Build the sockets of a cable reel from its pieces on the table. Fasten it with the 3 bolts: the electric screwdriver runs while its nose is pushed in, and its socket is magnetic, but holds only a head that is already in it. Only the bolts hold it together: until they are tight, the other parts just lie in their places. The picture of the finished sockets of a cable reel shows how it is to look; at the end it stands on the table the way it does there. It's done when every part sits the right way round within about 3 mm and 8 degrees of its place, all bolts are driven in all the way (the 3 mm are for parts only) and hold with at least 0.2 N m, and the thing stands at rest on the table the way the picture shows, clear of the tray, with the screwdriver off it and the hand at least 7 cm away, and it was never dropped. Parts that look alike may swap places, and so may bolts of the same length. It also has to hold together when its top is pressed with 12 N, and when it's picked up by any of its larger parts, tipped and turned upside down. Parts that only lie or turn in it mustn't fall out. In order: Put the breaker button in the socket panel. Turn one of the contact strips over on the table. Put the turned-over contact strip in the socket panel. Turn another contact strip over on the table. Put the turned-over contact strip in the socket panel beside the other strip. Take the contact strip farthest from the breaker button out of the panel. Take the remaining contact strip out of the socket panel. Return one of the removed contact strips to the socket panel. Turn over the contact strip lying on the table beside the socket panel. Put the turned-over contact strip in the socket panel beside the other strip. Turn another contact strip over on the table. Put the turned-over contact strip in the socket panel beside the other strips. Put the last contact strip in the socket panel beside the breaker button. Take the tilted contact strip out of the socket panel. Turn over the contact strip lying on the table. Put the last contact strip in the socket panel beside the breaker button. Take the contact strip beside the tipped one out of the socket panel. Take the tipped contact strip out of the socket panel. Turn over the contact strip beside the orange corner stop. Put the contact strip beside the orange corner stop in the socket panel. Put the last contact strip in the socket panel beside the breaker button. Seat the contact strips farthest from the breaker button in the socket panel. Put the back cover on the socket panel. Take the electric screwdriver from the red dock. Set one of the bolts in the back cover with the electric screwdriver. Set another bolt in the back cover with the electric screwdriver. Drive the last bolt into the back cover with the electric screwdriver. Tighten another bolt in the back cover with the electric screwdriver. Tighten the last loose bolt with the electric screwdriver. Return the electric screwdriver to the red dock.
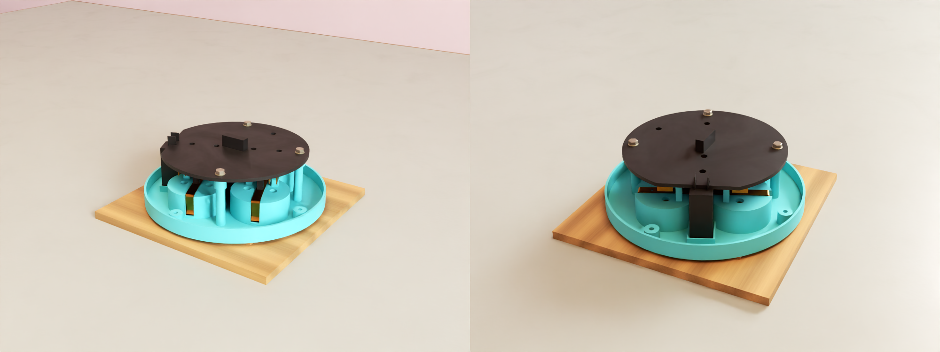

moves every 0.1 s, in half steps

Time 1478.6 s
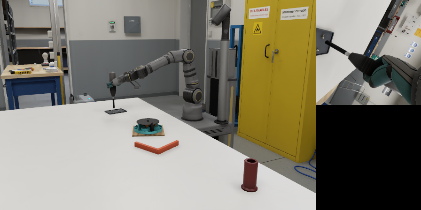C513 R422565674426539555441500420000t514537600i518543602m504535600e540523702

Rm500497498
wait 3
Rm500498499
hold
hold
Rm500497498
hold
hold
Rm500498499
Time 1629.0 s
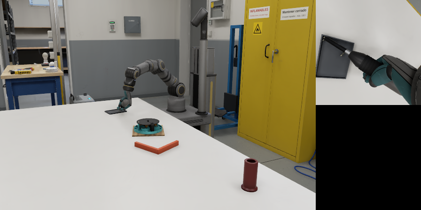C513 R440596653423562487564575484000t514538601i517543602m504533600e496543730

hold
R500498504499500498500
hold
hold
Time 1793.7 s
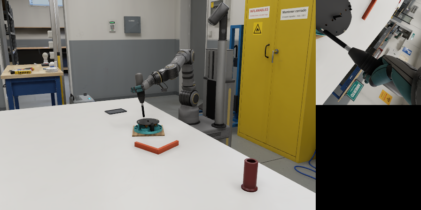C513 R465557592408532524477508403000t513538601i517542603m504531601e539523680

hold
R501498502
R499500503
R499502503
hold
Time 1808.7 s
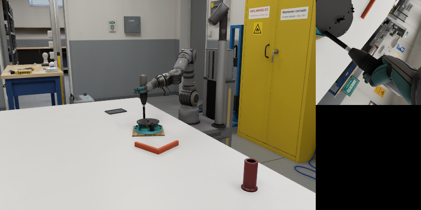C513 R468558595406525523477500403000t513538601i517542603m504531601e541522682

R498502501
hold
R498504501
hold
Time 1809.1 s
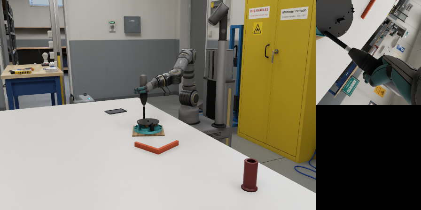C513 R468558595406525522477500403000t513538601i517542603m504531601e541522682

hold
R498502501
hold
R498502501
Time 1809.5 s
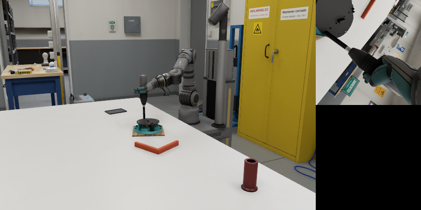C513 R468559595406525522477500403000t513538601i517542603m504531601e541522682

hold
R498504501
hold
hold
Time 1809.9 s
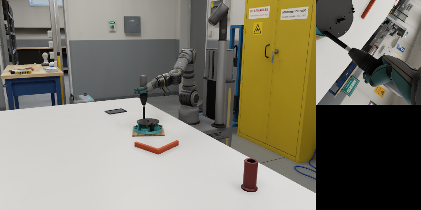C513 R468559595406525522477500403000t513538601i517542603m504531601e541522682

hold
hold
hold
hold
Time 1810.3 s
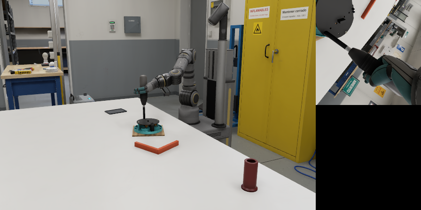C513 R468559595406525522477500403000t513538601i517542603m504531601e541522682

hold
R498504501
hold
hold
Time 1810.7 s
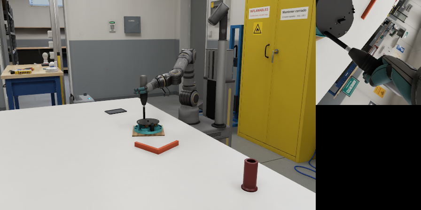C513 R468559595406525522477500403000t513538601i517542603m504531601e541522682

hold
hold
hold
hold
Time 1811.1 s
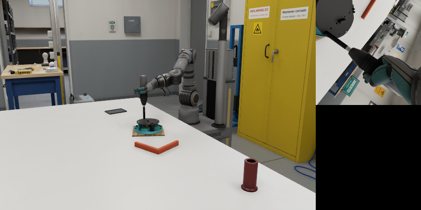C513 R468559595406525522477500403000t514538601i517542603m504531601e541522682

hold
hold
hold
hold
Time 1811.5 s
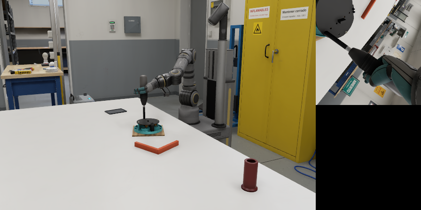C513 R468559595406525523477500403000t514538601i517542603m504531601e541522682

hold
R498502501
R498496501
R498492501
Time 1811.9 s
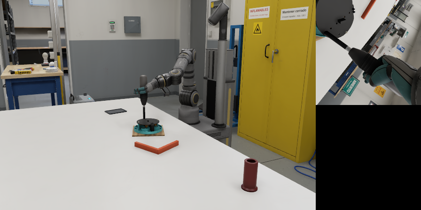C513 R468559595406525523477500403000t514538601i517542603m504531601e541522682

R495492498503500497500
R490496496506500493500i499473481
R482498492508500488500
R478500489508500484500t508529482
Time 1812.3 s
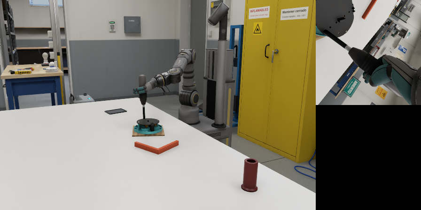C513 R467558594407527523477503403000t514539601i517543603m504532601e540523681

R475504486511500480500t508528482m500502502
R474506485513500478500
R472508485513500478500
R472508485512500476500
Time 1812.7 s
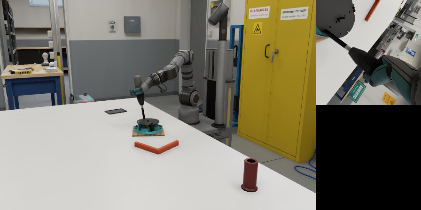C513 R463560591410536526477513403000t514539601i517543603m504532601e537524678

R472510485512500476500
R472510485512500476500
R475510486513500478500
R476510488511500480500
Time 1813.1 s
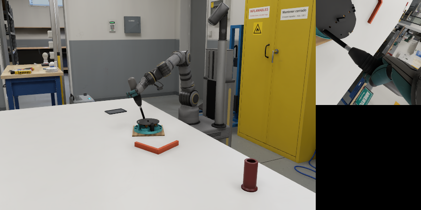C513 R459562589415545529480523405000t514539601i517543603m504532601e531526673

R484506492508500484500
R489504494506500487500
R495500498
R497496499
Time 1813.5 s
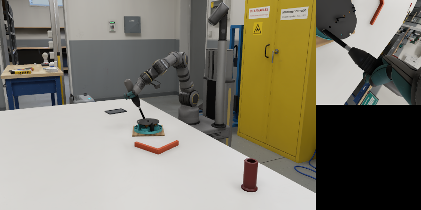C513 R457564588419550531482529406000t514539601i517543603m504532601e528527670

R498494501
R501492502t508528483
R501490502
R501486502
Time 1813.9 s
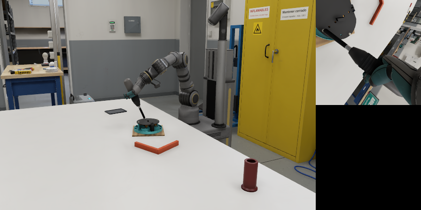C513 R457563587419550531482529406000t514539601i517543603m504532602e528527670

R500482500
R500476500m500501501
R500472500
R501470502
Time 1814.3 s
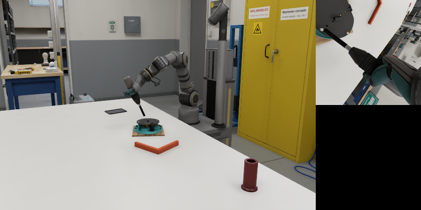C513 R457560587419550531482529406000t514538601i517543603m504532601e528528670

R501478502
hold
R499494503
hold
hold
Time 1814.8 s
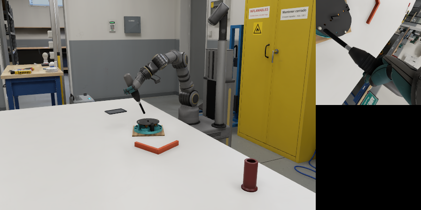C513 R457557587419550531482529406000t514538601i517543603m504532601e528528670

hold
hold
hold
hold
hold
hold
hold
hold
hold
Rt507528483
hold
hold
hold
hold
hold
hold
hold
Rt507527483
hold
hold
hold
hold
Rt507527484
hold
hold
hold
Ri499473480
hold
hold
hold
hold
hold
hold
Rm500501500
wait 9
Rm500501501
hold
hold
R505492502498502501500
R514484503498506505500
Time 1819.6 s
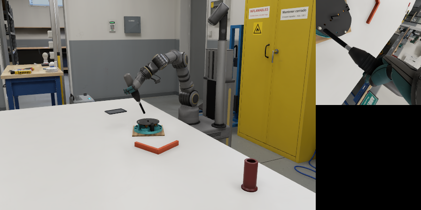C513 R457557587419550532481529406000t514538601i517542603m504532601e528527670

R533480506496512512500
R555484508495520519500
R572492512492526527500
R578498511490530530500
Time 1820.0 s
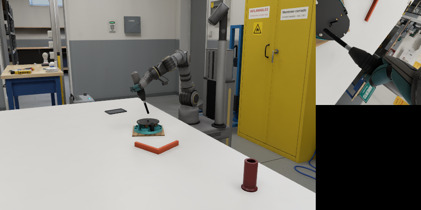C513 R466555589418541539467523408000t514538601i517542603m504532601e532526671

R580500511489532532500
R578500511489532532500
R576500512489532532500
R569502511490530530500
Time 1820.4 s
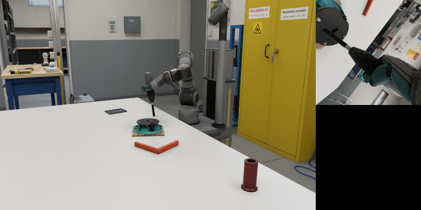C513 R479555591419528552449509415000t514538601i517542603m504532601e536526669

R558500509493524525500
R543500506494518517500
R528498506
hold
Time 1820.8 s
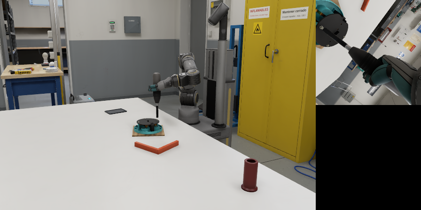C513 R486555593422522558440501420000t514538601i517542603m504532601e537528665

R503498503500504500500
hold
hold
hold
hold
hold
Ri499473480
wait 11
Rm500501502
hold
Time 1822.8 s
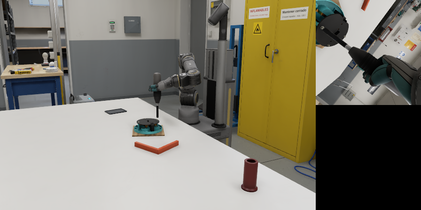C513 R486555593423521560439501421000t514538601i517542603m504532601e537528664

hold
hold
Rt507528483
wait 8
R498500501
R496502500
R496504500
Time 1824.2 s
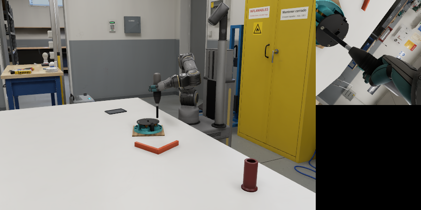C513 R486555593423521560439501421000t514538601i517542603m504531601e537528664

R496506502
R499506503
R499506503
R498506501
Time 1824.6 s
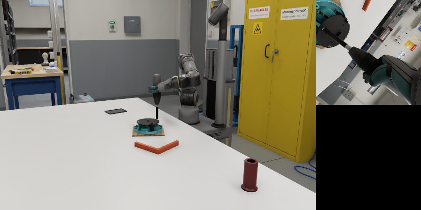C513 R486556593423521560439501421000t514538601i517542603m504531601e537528664

R498506501
R498506501
R498508501
R498506501
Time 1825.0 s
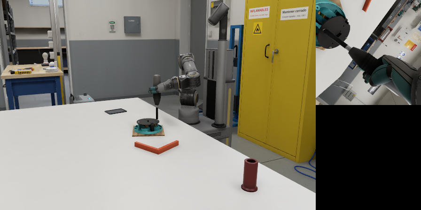C513 R486557592423522559439501421000t514538601i517542603m504531601e537528663

hold
R499502503
hold
hold
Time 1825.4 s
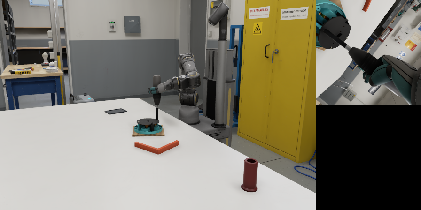C513 R486558593423522559439501421000t514538601i517542603m504531601e537528663

R498502501
hold
hold
R498502501
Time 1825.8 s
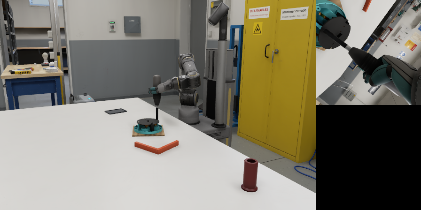C513 R486558593423522559439501421000t514538601i517542603m504531601e537528663

hold
R498504501
hold
hold
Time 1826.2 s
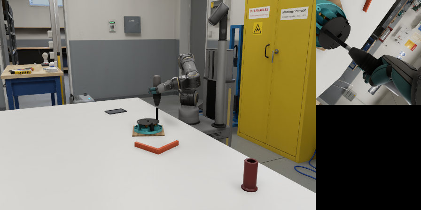C513 R486558592423522559439501421000t514538601i517542603m504531601e537529663

hold
hold
hold
hold
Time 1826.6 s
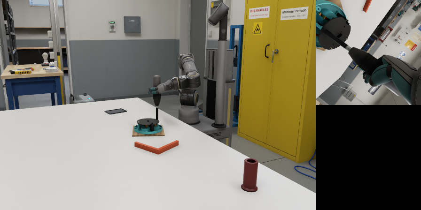C513 R486558592423522559439501421000t514538601i517542603m504531601e537529663

hold
hold
hold
R499504503
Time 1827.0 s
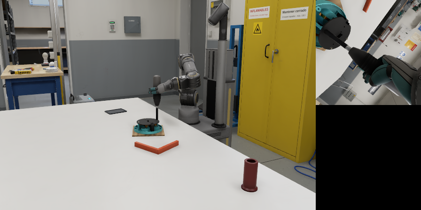C513 R486558592423522559439501421000t514538601i517542603m504531601e537529663

hold
R499502503
hold
R498502501
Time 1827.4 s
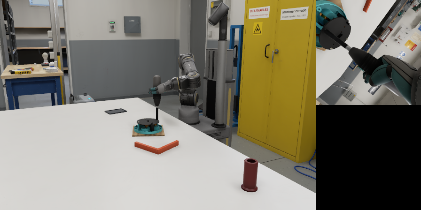C513 R486558593423522559439501421000t514538601i517542603m504531601e537528663

hold
hold
hold
R498504501
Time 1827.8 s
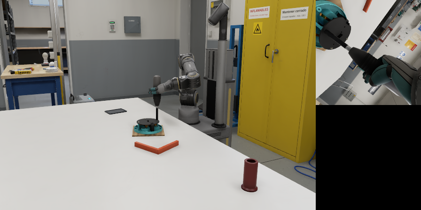C513 R486558593423522559439501421000t514538601i517542603m504531601e537529663

hold
hold
Rm500501501
hold
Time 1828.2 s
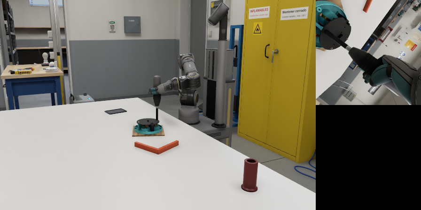C513 R486558592423522559439501421000t514538601i517542603m504531601e537529663

hold
hold
hold
hold
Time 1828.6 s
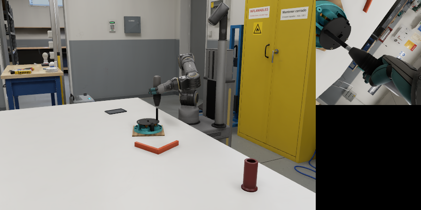C513 R486558593423522559439501420000t514538601i517542603m504531601e537528663

R498504501500500500500
hold
hold
hold
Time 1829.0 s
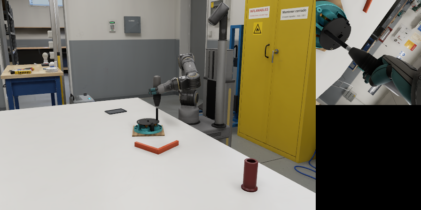C513 R486559592422523559440501420000t514538601i517542603m504531601e537528663

hold
hold
hold
hold
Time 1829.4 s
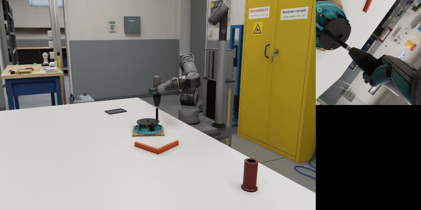C513 R486559592422523559440501420000t514538601i517542603m504531601e537528663

hold
Re518498497
hold
R498500501
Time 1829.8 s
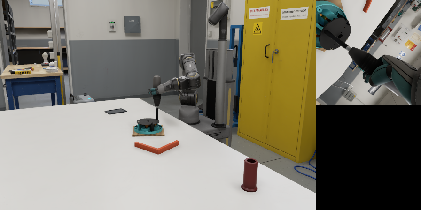C513 R486559592423523559439501420000t514538601i517542603m504531601e538528663

hold
R498496501
R498492501
R494492500501500497500
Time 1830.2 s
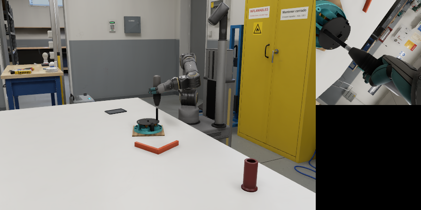C513 R486558592423523559440501420000t514538601i517542603m504531601e539528663

R489496500501500493500
R480498499501500487500
R475502497501500482500
R471504497502500478500
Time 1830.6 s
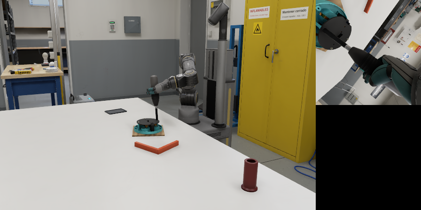C513 R483558592424527560440506420000t514538601i517542603m504531601e538528663

R469506498503500475500
R469506498502500473500
R469508498502500473500
R469510498502500473500
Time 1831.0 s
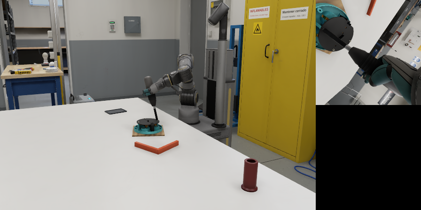C513 R478560591429536560441517421000t514538601i517542603m504531601e536529662

R468510496502500473500
R471512497503500475500
R473510498502500478500
R481508501501500482500
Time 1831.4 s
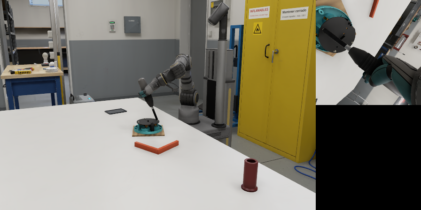C513 R474563591435544561444527421000t514538601i517542603m504531601e533530660

R486506502501500487500
R492502501501500491500
hold
R498496501
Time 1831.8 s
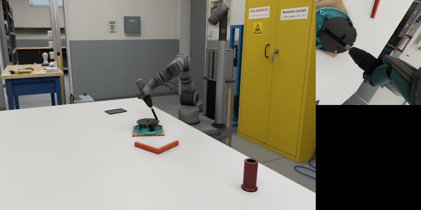C513 R472564590437547562446530422000t514538601i517542603m504531601e531531660

R499492503
R499490503
R498488501
R498482501
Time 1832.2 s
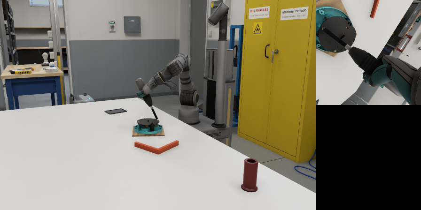C513 R472562590437547562446530422000t514538601i517542603m504531601e531531660

R498478501
R501472502
R501472502
R501478502
